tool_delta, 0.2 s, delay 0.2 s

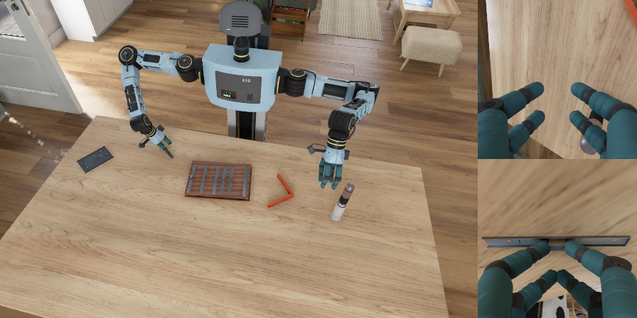R -373 1142 1042, 31 91 26, -63 -1 78, 13, tips 18 -15 131, 19 15 131, -19 5 130, -19 -7 130. L 305 880 621, -10 89 -45, 6 46 89, 28, tips 19 22 131, 19 -22 131, -19 -22 131, -19 22 131. Base. Camera 1166, 0 77 64, 100 1 0

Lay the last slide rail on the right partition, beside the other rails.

R495499488500500500487t500507497i500489496m500492496r500507496 L500500500500500500501t500500500i500500500m500501500r500500501 B500500500
